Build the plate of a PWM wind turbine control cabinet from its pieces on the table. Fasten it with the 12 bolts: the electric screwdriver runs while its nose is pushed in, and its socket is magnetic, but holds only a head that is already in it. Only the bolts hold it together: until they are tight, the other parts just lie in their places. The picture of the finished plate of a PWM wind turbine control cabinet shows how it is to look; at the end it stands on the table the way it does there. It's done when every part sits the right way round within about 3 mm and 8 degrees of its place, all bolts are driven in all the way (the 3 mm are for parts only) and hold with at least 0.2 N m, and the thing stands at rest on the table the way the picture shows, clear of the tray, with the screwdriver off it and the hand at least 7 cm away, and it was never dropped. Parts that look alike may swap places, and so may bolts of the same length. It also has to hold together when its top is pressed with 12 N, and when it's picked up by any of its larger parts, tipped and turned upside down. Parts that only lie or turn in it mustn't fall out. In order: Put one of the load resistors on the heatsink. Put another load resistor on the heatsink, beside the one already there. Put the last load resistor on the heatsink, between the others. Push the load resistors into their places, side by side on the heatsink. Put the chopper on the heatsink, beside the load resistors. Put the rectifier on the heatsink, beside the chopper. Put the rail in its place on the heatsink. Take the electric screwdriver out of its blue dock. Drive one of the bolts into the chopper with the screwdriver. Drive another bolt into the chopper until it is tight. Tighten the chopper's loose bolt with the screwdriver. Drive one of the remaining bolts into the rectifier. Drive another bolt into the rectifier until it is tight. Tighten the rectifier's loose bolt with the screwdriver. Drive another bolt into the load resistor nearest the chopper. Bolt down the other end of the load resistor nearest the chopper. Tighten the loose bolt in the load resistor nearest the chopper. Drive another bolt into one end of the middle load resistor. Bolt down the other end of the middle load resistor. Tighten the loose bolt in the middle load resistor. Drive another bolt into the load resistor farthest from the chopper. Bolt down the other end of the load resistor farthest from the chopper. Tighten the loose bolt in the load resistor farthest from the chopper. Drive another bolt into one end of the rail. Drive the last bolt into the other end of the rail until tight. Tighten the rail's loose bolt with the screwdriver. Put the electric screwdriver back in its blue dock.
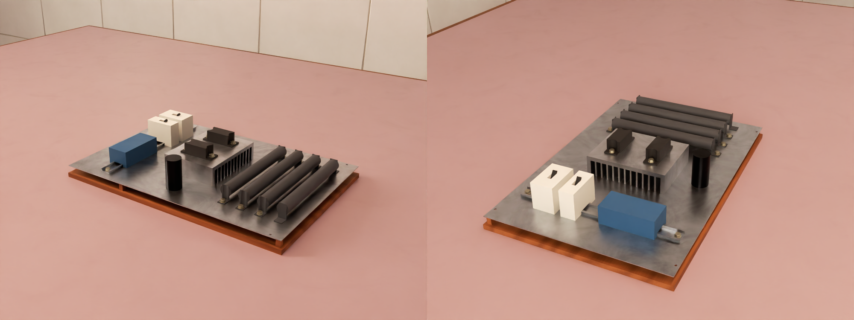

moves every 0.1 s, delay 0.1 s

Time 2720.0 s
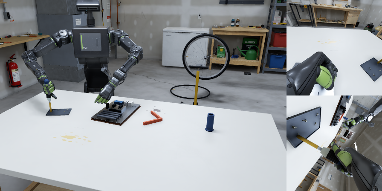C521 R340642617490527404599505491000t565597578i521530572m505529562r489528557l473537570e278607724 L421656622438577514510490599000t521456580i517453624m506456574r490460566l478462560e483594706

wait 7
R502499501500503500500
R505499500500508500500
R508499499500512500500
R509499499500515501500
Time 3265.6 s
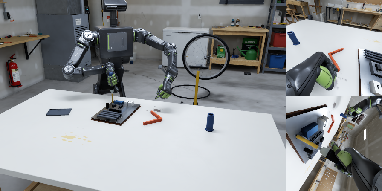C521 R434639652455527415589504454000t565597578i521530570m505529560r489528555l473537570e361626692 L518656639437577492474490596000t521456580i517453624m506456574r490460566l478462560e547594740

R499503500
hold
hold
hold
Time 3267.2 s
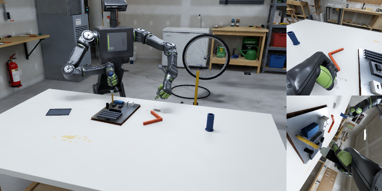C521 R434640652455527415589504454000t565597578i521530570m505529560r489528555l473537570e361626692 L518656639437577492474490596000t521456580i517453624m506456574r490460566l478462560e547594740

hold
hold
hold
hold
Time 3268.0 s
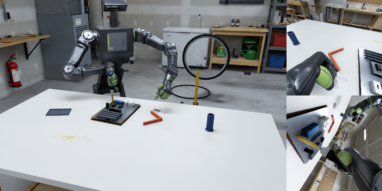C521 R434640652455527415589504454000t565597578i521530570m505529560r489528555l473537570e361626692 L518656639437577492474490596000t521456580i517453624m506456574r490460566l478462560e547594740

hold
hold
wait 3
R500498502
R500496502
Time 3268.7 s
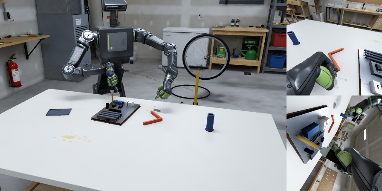C521 R434640652455527415589504454000t565597578i521530570m505529560r489528555l473537570e361626692 L518656639437577492474490596000t521456580i517453624m506456574r490460566l478462560e547594740

R500495502
R501494502
R500493502
R500494502
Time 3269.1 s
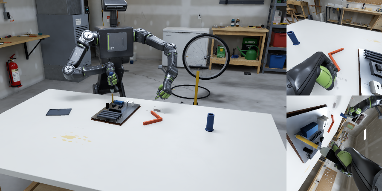C521 R434638653455526415589505454000t565597578i521530570m505529561r489528555l473537570e362626692 L518656639437577492474489596000t521456580i517453624m506456574r490460566l478462560e547594740

R500494501
R500493501
R500489501
R499487501
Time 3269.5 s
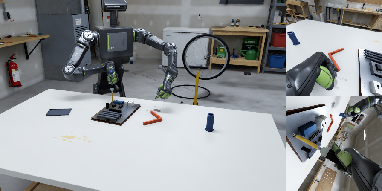C521 R434636653455526415589505454000t565597578i521530570m505529561r489528555l473537570e362626691 L518656639437577492474490596000t521456580i517453624m506456574r490460566l478462560e547594740

R499490501
hold
R500498501
hold
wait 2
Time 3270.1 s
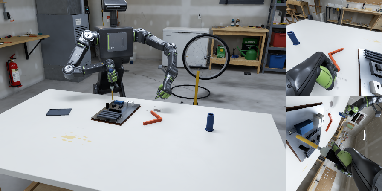C521 R434633653455526415589504454000t565597578i521530570m505529561r489528555l473537570e363625690 L518656639437577492474490596000t521456580i517453624m506456574r490460566l478462560e547594740

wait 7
R500491499500499500500
R501481497500496500500
R503475492501492499500
R506475488501488499500e485478488
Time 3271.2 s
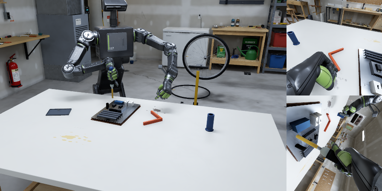C521 R435628651458526413591505458000t565597578i521530570m505529561r489528555l473537570e362624689 L518656639437577492474490596000t521456580i517453624m506456574r490460566l478462560e547594740

R508478483500485499500
R509483480500483500500
R509486476500482500500
R510489473500482499500
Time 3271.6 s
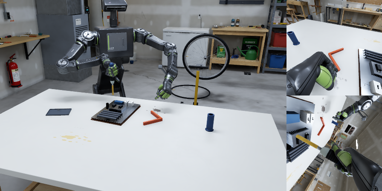C521 R440620643479526406598505479000t565597578i521530570m505529561r489528555l473537570e354614685 L518656639437577492474490596000t521456580i517453624m506456574r490460566l478462560e547594740

R510492471501483499500
R511496472501482500500
R511500475500482500500
R510504479500482500500
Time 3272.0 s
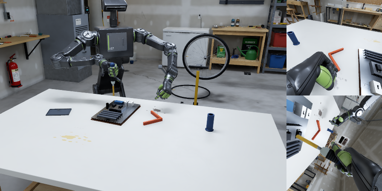C521 R446618630504526404600505505000t565597578i521530570m505529561r489528555l473537570e347604685 L518656639437577492474490596000t521456580i517453624m506456574r490460566l478462560e547594740

R509506482501483499500
R507507486501485499500
R506506489500488500500
R504505492500490500500
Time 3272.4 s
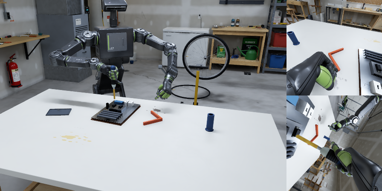C521 R451621622526526407596504528000t565597578i521530570m505529561r489528555l473537570e344600684 L518656639437577492474490596000t521456580i517453624m506456574r490460566l478462560e547594740

R503503496501493500500
hold
hold
hold
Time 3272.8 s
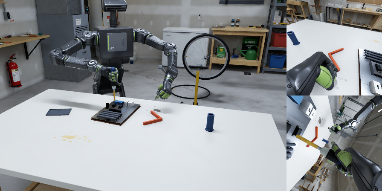C521 R452623620533526409593504535000t565597578i521530570m505529561r489528555l473537570e345597683 L518656639437577492474490596000t521456580i517453624m506456574r490460566l478462560e547594740

R500499502
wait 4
B498496494
B495485481
R497498501500500500500 B490472464
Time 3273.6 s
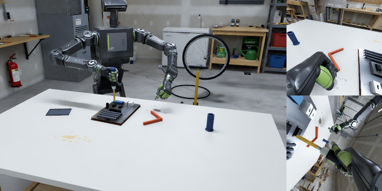C521 R451623620532526409594504535000t565597578i521530570m505529561r489528555l473537570e343597683 L517656639437577492475489596000t521456580i517453624m506456574r490460566l478462560e546594739

B485461450
B481454439
B479450434
B479450434
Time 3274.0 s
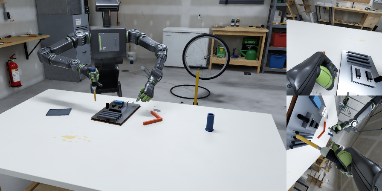C521 R412623619519526405598504521000t565597578i521530570m505529561r489528555l473537570e314597697 L480656628436577501489489599000t521456580i517453624m506456574r490460566l478462560e524593724

B481454440
R505498502 B485462450
B489472463
B494485479
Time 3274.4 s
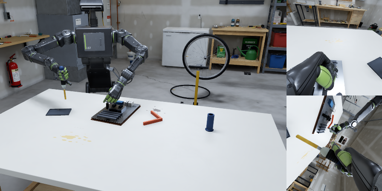C521 R361623627502526403600503503000t565597578i521530570m505529561r489528555l473537570e281597720 L430655623438577512507490599000t521456580i517453624m506456574r490460566l478462560e491594709

hold
hold
hold
hold
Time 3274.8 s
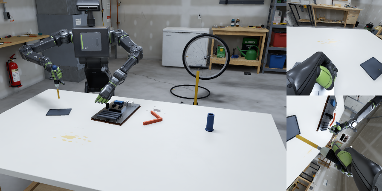C521 R354623629499526403600504500000t565597578i521530570m505529561r489528555l473537570e275597725 L422656623438577515510489599000t521456580i517453624m506456574r490460566l478462560e484594707

hold
hold
hold
hold
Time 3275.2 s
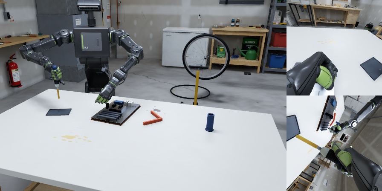C521 R353623629499526403600504499000t565597578i521530570m505529561r489528555l473537570e275597725 L421655623438577515510490599000t521456580i517453624m506456574r490460566l478462560e484594706

hold
hold
hold
hold
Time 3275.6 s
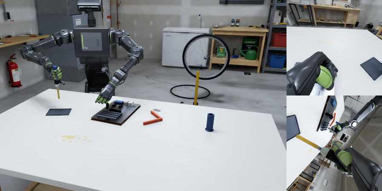C521 R353623629499526403600504500000t565597578i521530570m505529561r489528555l473537570e275597725 L422656622438577515510490599000t521456580i517453624m506456574r490460566l478462560e484594706

hold
hold
hold
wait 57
R499504500
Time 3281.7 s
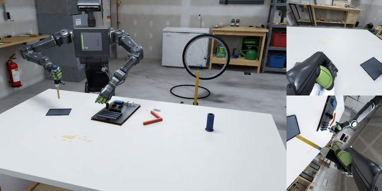C521 R353623629499526403600504500000t565597578i521530570m505529561r489528555l473537570e275597725 L422656622438577515510490599000t521456580i517453624m506456574r490460566l478462560e484594707

R498513499
R497521497
R497525495
R497524495
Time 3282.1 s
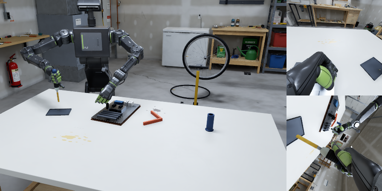C521 R352630627498526404600504499000t565597578i521530570m505529561r489528555l473537570e276600726 L422656622438577515510490599000t521456580i517453624m506456574r490460566l478462560e484594707

R498520496
R499512498
R500504501500501501500
hold
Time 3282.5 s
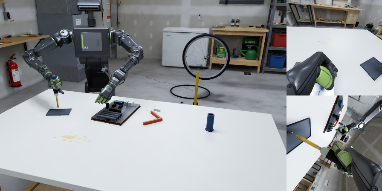C521 R351638625498526403600504499000t565597578i521530570m505529561r489528555l473537570e278607726 L422656622438577515510489599000t521456580i517453624m506456574r490460566l478462560e484594707

hold
hold
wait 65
R500500501
R500504502
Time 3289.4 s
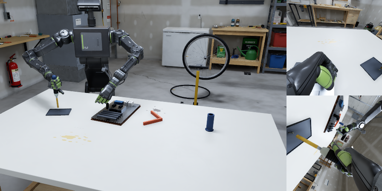C521 R351638625498526403600505499000t565597578i521530570m505529561r489528555l473537570e279607727 L422656622438577515510490599000t521456580i517453624m506456574r490460566l478462560e484594706

R501507502
R501506502
R501504501
R501502501
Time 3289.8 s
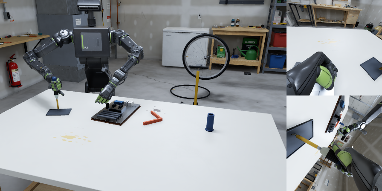C521 R351641626498526403600505499000t565597578i521530570m505529561r489528555l473537570e279609727 L422656622438577515510490599000t521456580i517453624m506456574r490460566l478462560e484594706

R501501502
R501500502
R501500502
hold
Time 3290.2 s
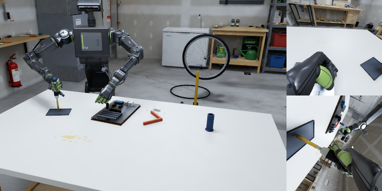C521 R351642626498526403600505499000t565597578i521530570m505529561r489528555l473537570e280610727 L422656622438577515510490599000t521456580i517453624m506456574r490460566l478462560e484594707

hold
hold
hold
hold
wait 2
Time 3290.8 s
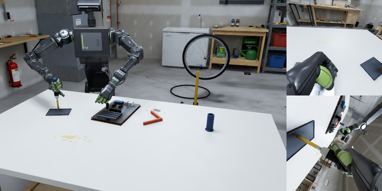C521 R351642626498526403600505499000t565597578i521530570m505529561r489528555l473537570e280611727 L422656622438577515510490599000t521456580i517453624m506456574r490460566l478462560e484594707

hold
hold
hold
hold
R500499501
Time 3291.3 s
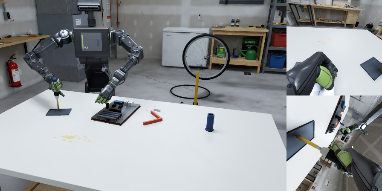C521 R351642626498526403600505499000t565597578i521530570m505529561r489528555l473537570e280611727 L422656622438577515510490599000t521456580i517453624m506456574r490460566l478462560e484594706

R500499501500501500500
R500499500500504500500
R500499500500509500500
R499499499500513500500
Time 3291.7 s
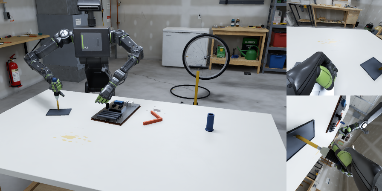C521 R351642625493526404600505494000t565597578i521530570m505529561r489528555l473537570e280612728 L422656623438577515510490599000t521456580i517453624m506456574r490460566l478462560e484594706

R499499500500516500500
R499499500499518500500
R498499500499518501500
R498499501500518501500
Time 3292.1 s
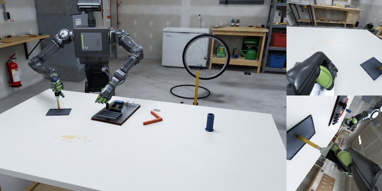C521 R349642625471526408596505471000t565597578i521530570m505529560r489528555l473537570e286621729 L422656623438577515510490599000t521456580i517453624m506456574r490460566l478462560e484594706

R498499501500519500500
R498499501499519500500
R499499502499518500500
R499499502500518500500
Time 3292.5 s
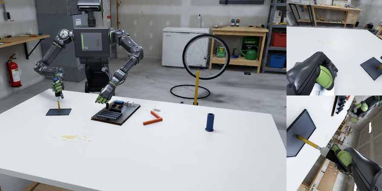C521 R347642626447526419584505446000t565597578i521530570m505529560r489528555l473537570e297630729 L422656622438577515510490599000t521456580i517453624m506456574r490460566l478462560e484594706

R499499502500519500500
R500499502499519500500
R501499502499518500500
R501499502500518501500
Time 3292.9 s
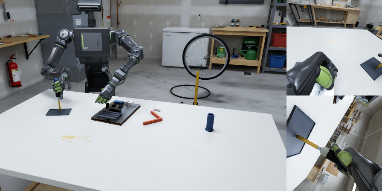C521 R346642627427526437566505425000t565596578i521530570m505529560r489528555l473537570e309635727 L422656623438577515510490599000t521456580i517453624m506456574r490460566l478462560e484594706

R500499503500518501500
R501499503500519500500
R501499503499519500500
R502499503499518500500
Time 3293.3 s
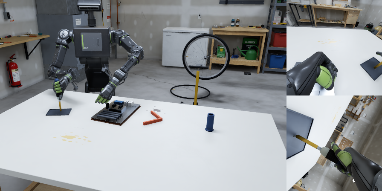C521 R346642629412526459543506410000t565596578i521530570m505529560r489528555l473537570e323637723 L422656623438577515510490599000t521456580i517453624m506456574r490460566l478462560e484594706

R502499503500517500500
R502499503500516500500
R501499503500513500500
R500498503
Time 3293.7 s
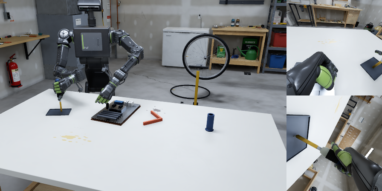C521 R346642631405526482520506402000t565597578i521530570m505529560r489528555l473537570e336635718 L422656622438577515510490599000t521456580i517453624m506456574r490460566l478462560e484594706

R500497502
R499495501499500500500
R499493501
R499491501
